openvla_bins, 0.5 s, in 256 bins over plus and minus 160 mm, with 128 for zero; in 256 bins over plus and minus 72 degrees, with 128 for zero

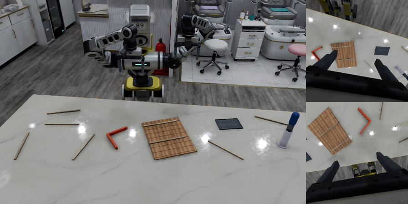R -116 -171 1250, -1 83 56, -100 -5 6, 110. L 188 -253 1313, 0 82 57, 100 5 -7, 110. Base. Camera 940, 0 -82 -57

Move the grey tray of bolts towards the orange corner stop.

152 129 127 129 122 124 255 145 118 142 128 121 123 255 130 128 127
